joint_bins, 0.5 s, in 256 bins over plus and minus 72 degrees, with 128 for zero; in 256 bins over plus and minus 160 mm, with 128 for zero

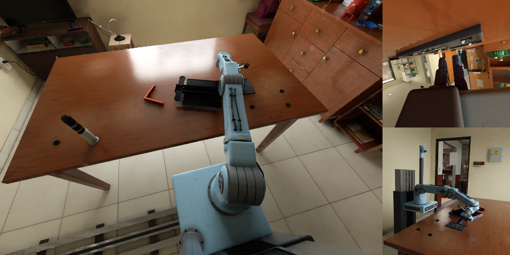R joints 17 81 -1 31 -85 106 -99, 670 -350 35, -41 -69 -59, 86 -51 0, 11. Torso joints 452. Base. Camera 7 168 666, 52 -13 -84, -24 -97 0

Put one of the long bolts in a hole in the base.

131 128 129 132 129 122 133 40 128 128 128 128
